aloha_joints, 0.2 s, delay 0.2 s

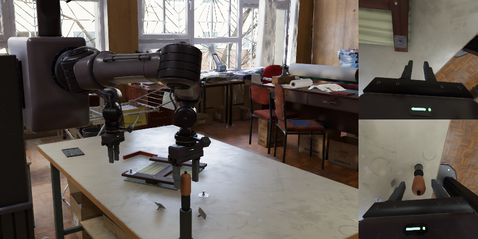R joints 106 68 -124 124 -71 -6 43, 365 -282 204, 1 -1 -100, -98 -19 -1, 69. L joints 83 67 -114 109 -61 -12 -110, 385 318 112, 0 0 -100, -86 -51 0, 29. Torso joints 816. Base. Camera -292 -1245 651, 54 82 -21, 84 -55 0
[1.450, 1.174, -1.993, 1.894, -1.070, -0.205, -1.926, 0.26, 1.855, 1.180, -2.160, 2.171, -1.242, -0.104, 0.750, 0.63, 0.816, 0.000, 0.000, 0.000]

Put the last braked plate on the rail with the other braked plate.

[1.456, 1.177, -1.990, 1.898, -1.079, -0.201, -1.924, 0.26, 1.981, 1.080, -2.084, 2.147, -1.356, 0.071, 0.780, 0.77, 0.813, 0.000, 0.000, 0.000]
